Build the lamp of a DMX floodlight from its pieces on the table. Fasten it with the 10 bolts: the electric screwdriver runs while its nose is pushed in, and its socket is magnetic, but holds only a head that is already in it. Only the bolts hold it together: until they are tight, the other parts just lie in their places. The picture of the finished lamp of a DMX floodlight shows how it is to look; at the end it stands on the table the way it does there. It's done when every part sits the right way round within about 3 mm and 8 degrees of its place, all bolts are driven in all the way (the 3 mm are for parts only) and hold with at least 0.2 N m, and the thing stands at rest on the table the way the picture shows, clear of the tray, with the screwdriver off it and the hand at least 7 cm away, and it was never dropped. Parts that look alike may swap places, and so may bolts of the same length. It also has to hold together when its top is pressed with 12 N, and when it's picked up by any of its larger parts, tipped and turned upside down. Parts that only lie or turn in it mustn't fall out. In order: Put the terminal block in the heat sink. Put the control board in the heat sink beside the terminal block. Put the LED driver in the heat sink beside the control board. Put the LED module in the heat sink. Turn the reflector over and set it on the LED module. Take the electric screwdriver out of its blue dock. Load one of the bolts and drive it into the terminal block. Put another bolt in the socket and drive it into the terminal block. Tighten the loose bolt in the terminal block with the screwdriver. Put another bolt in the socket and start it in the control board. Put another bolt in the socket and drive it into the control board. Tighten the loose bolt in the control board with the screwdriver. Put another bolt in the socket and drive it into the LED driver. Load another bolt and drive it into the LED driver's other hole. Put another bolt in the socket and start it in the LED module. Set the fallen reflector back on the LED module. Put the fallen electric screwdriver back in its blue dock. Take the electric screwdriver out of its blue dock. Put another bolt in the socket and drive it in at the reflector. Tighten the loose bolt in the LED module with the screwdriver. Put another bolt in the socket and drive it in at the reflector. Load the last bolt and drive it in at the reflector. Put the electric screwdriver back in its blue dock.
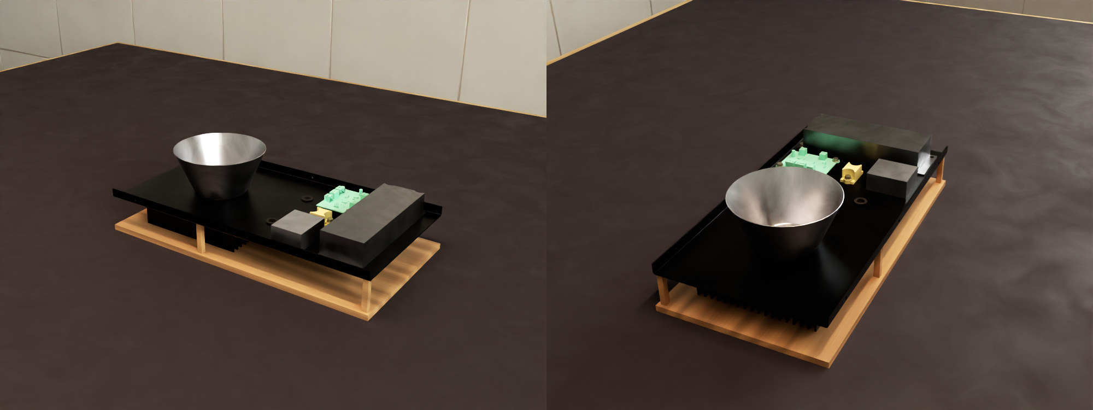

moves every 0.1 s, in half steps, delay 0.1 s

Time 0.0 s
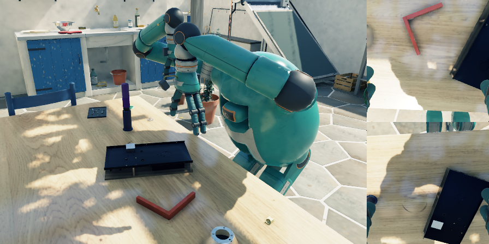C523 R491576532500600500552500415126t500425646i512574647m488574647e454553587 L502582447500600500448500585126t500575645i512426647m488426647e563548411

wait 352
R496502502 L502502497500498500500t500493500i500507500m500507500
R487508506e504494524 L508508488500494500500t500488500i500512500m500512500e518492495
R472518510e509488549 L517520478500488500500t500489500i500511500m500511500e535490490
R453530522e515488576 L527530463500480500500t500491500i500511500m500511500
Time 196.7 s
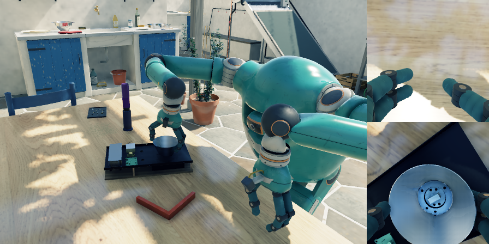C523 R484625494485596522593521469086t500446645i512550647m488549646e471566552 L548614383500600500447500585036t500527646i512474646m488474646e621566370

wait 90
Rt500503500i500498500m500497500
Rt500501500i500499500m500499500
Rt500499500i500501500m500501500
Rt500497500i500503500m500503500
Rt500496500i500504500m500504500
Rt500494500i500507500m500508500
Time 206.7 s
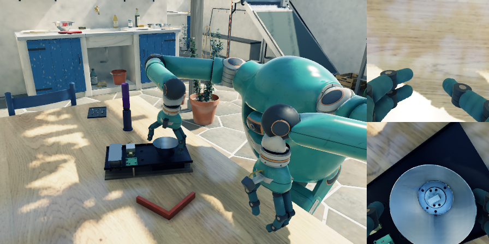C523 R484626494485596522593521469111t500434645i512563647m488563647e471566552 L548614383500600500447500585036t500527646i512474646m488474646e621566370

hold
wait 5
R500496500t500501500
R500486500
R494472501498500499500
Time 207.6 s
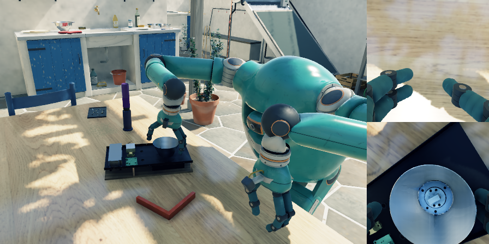C523 R484626494485596522593521469114t500433645i512565647m488565646e471566552 L548614383500600500447500585036t500527646i512474646m488474646e621566370

R479458503497500498500
R457454508493500496500
R429468513492500495500
R410482518490500493500
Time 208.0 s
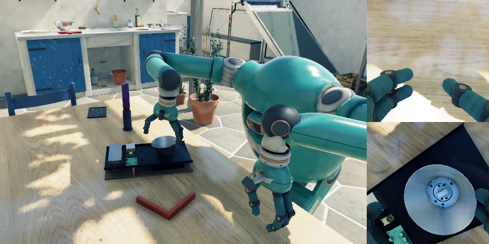C523 R480618494487597519593519469114t500434645i512565647m488565646e472562556 L548614383500600500447500585036t500527646i512474646m488474646e621566370

R403492518490500493500
R401494517489500495500
R403496518489500495500
R403496518489500495500e503498514
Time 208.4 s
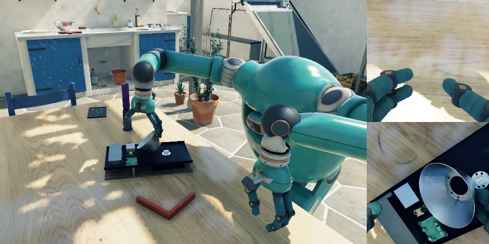C523 R463615497492599513594512468114t500434645i512565647m488565646e473562565 L548614383500600500447500585036t500527646i512474646m488474646e621566370

R403496518489500495500
R400502521491502496500i500494502
R407512518492502497500i500490503m500492502
R424516515496502499500i500486505m500491503
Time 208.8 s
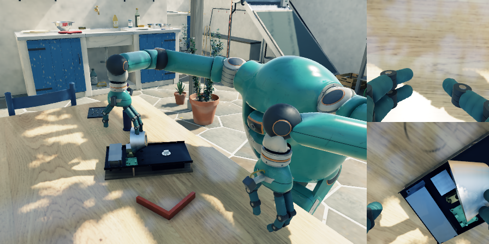C523 R443612500498600504594503467121t500434645i512574643m488571645e473562566 L548614383499600500447499585036t500527646i512474646m488474646e621566370

R449516509i500483505m500493502
R471512505501500506500i500484505m500499500
Ri500496501m500502499
R498498499499500504500i500503499
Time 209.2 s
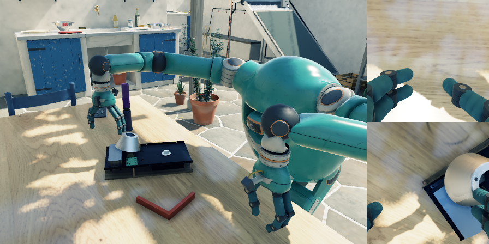C523 R428614502502600500594498466110t500434645i512561647m488562647e472564562 L548614383500600500447500585036t500527646i512474646m488474646e621566370

Ri500505499m500502500
R500500500
hold
Ri500501500
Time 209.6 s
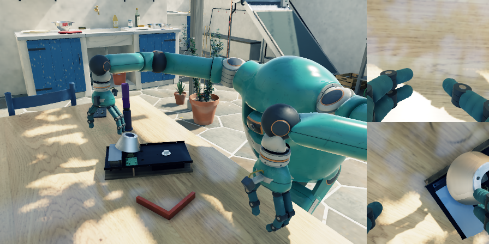C523 R428614502500600499594500466113t500434645i512564647m488565647e472564562 L548614383500600500447500585036t500527646i512474646m488474646e621566370

B500499500
B500496500
B500492500
B500489500
B500486500
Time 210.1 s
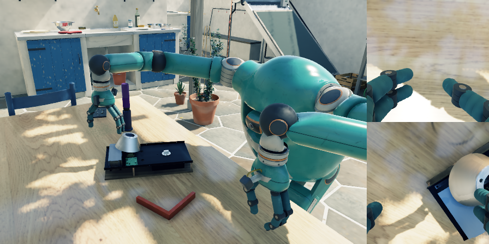C523 R427614504500600500594500466114t500434645i512565647m488565647e471564564 L547614384500600500447499585036t500527646i512474646m488474646e620566371

B500483500
B500480500
B500476500
B500473500
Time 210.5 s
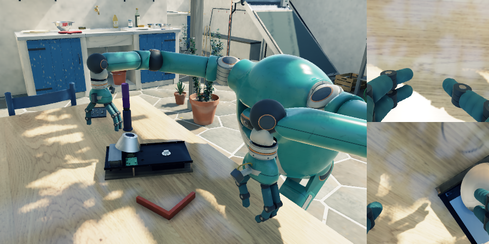C523 R423614510500600500594500466114t500434645i512565647m488565647e468564570 L543614390500600500447499585036t500527646i512474646m488474646e616566377

B500472500
B500470500
B500467500
B500465500
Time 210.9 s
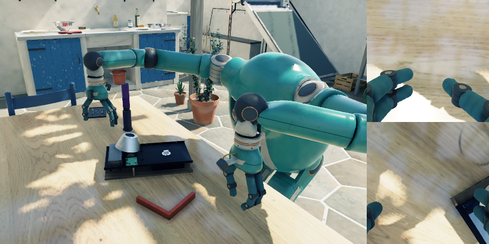C523 R416614521500600500594500466114t500434645i512565647m488565647e461564580 L536614402500600500447499585036t500527646i512474646m488474646e610566388

B500464500
B500463500
B500462500
B500460500
